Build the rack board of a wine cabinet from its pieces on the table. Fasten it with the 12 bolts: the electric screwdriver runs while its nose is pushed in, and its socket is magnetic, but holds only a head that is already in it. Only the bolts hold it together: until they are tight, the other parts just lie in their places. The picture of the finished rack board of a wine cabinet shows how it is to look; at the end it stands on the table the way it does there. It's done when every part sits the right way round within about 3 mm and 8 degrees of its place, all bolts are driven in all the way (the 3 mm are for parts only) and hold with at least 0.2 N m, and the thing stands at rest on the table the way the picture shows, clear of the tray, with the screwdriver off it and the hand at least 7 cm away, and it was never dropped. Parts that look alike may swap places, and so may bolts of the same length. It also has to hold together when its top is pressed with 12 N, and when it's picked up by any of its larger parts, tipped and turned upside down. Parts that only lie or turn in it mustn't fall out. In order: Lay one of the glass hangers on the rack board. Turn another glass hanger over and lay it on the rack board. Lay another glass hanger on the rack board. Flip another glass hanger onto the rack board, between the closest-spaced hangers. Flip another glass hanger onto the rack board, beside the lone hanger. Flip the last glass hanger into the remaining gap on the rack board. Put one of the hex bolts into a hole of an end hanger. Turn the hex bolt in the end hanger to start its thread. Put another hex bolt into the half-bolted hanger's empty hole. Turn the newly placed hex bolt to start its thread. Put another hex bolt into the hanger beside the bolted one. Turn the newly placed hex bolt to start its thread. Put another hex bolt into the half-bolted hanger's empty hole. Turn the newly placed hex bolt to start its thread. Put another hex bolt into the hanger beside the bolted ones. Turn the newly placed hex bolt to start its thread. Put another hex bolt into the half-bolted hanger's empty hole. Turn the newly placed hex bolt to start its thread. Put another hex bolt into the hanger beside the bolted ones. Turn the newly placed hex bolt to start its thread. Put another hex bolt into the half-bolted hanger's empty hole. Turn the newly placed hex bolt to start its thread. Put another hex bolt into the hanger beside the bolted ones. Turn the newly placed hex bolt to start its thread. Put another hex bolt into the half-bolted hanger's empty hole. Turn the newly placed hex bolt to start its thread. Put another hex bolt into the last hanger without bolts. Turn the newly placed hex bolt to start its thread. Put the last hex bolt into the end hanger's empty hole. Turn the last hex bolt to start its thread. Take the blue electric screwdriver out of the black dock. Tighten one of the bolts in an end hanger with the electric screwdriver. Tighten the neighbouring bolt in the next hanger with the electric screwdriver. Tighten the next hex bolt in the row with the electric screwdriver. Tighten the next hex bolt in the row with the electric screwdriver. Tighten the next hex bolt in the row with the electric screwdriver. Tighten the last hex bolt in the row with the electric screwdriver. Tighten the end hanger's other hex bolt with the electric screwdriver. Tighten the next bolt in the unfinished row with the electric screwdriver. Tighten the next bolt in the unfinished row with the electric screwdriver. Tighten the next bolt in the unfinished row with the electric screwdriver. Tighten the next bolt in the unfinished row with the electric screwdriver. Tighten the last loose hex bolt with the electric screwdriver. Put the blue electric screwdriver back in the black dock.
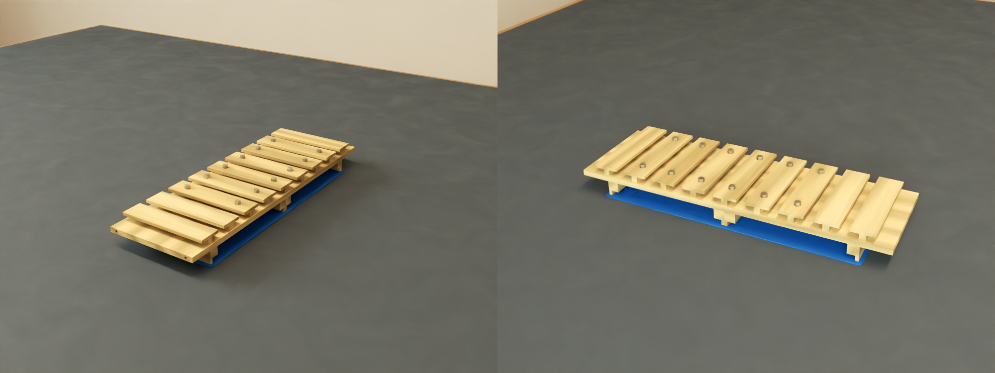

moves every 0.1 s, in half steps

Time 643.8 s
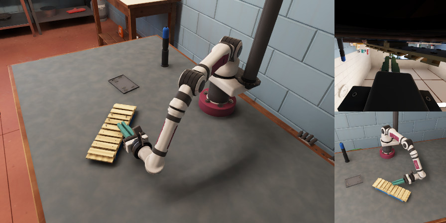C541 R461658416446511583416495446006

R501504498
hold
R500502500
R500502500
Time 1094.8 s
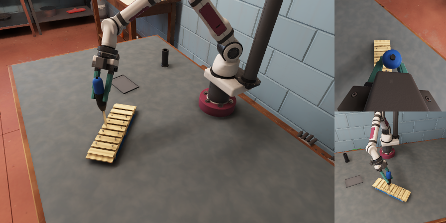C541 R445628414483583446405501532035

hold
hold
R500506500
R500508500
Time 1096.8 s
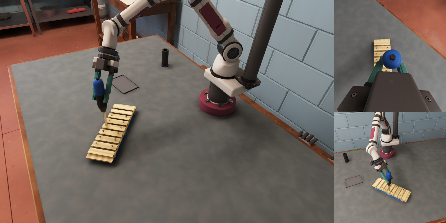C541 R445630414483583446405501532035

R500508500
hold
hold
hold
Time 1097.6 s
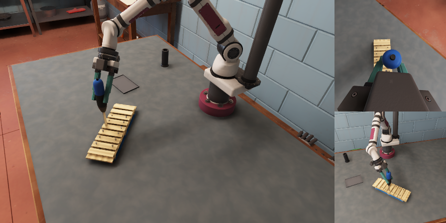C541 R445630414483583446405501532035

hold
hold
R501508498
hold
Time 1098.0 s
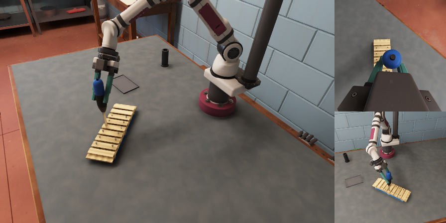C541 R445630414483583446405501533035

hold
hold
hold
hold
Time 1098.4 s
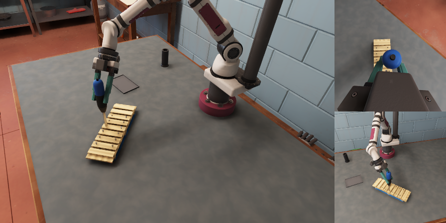C541 R445630414483583447405501532035

hold
hold
R500506500
hold
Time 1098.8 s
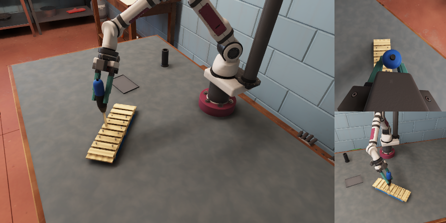C541 R445630414483583446405501532035

hold
R498506499500502500500
hold
hold
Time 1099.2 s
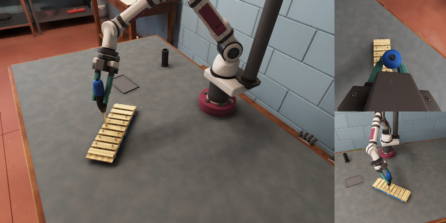C541 R445630414483583446406502533035

R501506498
hold
R501502498
R500498500500498500500
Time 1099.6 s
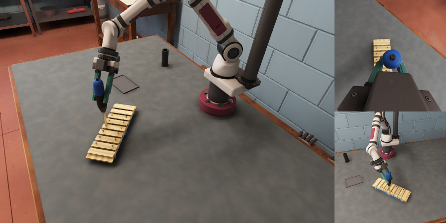C541 R445630414482583447406501533035

R501498498500490500500
R501500498500486500500
R501498498
R500498500
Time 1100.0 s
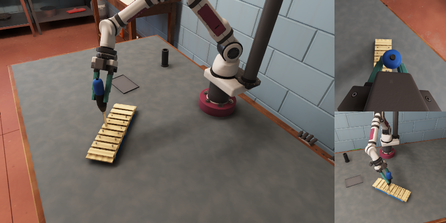C541 R445629414486583446404501527035

R500494500
R500492500
hold
hold
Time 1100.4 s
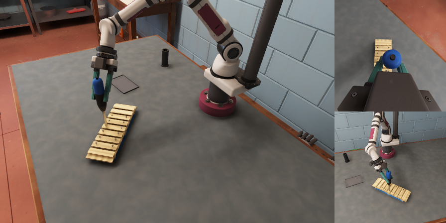C541 R445629414486583446404501527035

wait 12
R500496500
R500490500
R498482495
R496478483500502500500
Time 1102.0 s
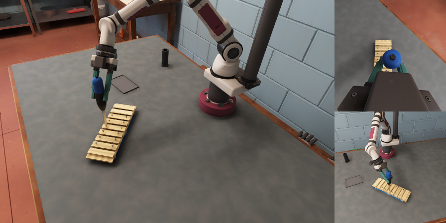C541 R445627414486583446404501527035

R494482472500506500500
R491490467499508502500
R493496469497508501500
R494500476498506499500
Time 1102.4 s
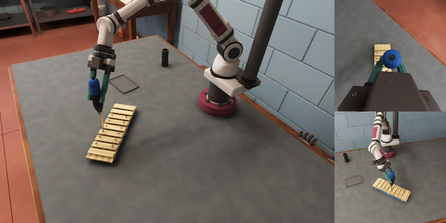C541 R443625408483583446405501531035

R497500486500504500500
hold
R501498498
R500498500
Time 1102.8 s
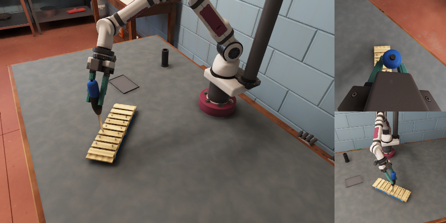C541 R443625406482583446406501533035

hold
hold
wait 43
R501502503
R500506504
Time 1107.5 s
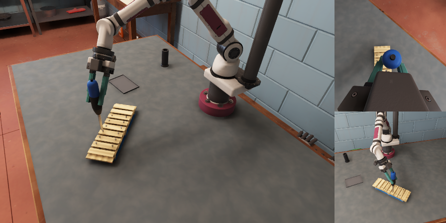C541 R443626406482583446406501533035

R502508505
R502506505
R501504503
hold
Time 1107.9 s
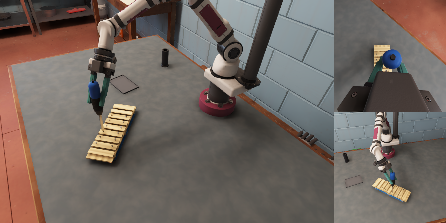C541 R443627407482583446406501533035

R500502500
hold
R502504501
R500504500
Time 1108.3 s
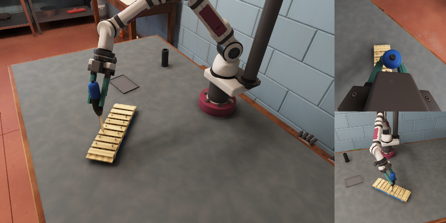C541 R443627407482582446406501533035

R500504500
R500506500
hold
R500506500
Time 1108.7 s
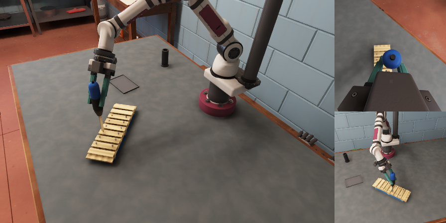C541 R443628407482582446406501533035

R500506500
hold
R501506498
R500508500
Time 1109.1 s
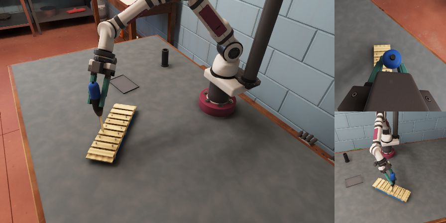C541 R443628407482582446406501533035

R500508500
hold
R500506500
hold
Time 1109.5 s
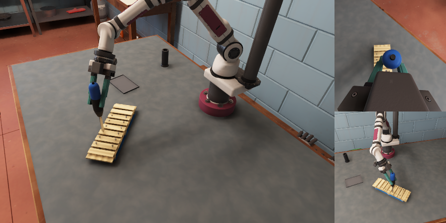C541 R443629407482582446406501533035

R500506500
hold
hold
R500506500
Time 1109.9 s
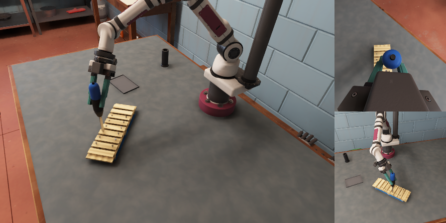C541 R443629407482582446406501533035

hold
hold
R500506500
hold
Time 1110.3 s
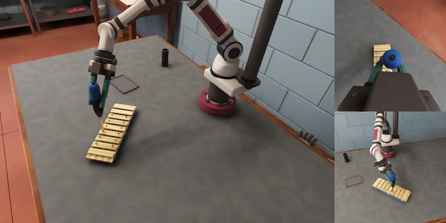C541 R443629407482582446406501533035

hold
R500506500
hold
hold
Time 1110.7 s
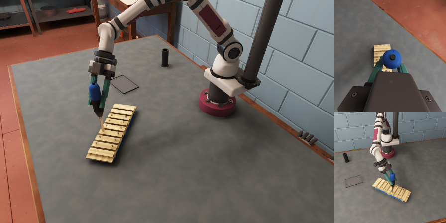C541 R443629407482582446406501533035

R500506500
hold
hold
R500506500
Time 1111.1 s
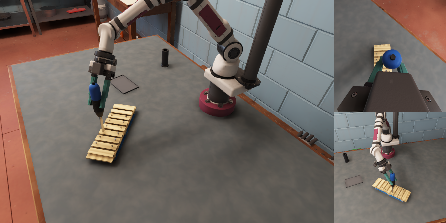C541 R443629407482582446406501533035

hold
hold
R500506500
hold
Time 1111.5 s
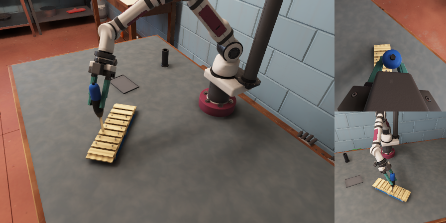C541 R443629407482582446406501533035

R500508500
hold
hold
hold
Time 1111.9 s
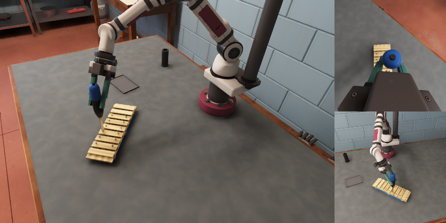C541 R443630407482582446406501533035

hold
hold
R500508500
hold
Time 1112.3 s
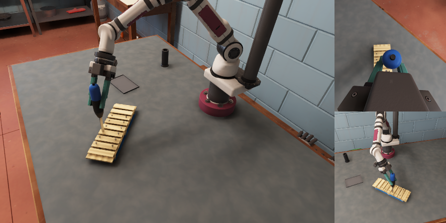C541 R443630407482582446406501533035

hold
hold
hold
hold
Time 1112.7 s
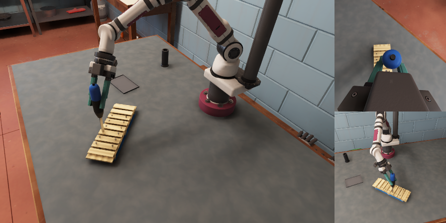C541 R443630407482582446406501533035

hold
R500508500
hold
hold
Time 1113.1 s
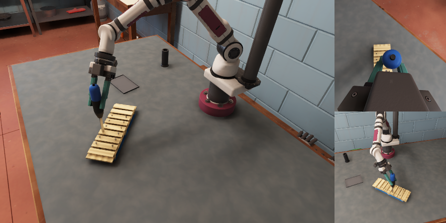C541 R443630407482582446406501533035

hold
hold
hold
hold
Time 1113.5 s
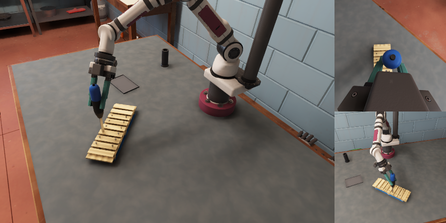C541 R443630407482582446406501533035

hold
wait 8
R500504500
R500500500
R500498500500494500500
